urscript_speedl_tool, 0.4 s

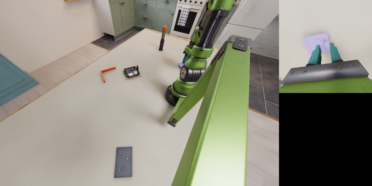R 372 453 637, 2 100 6, -92 4 -39, 30. Camera 1297, 0 81 59, 100 0 0

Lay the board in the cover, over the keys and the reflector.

speedl(in_tool([0.004, -0.002, 0.051, 0.00, 0.00, 0.00]), a=5)
rq_move(194)
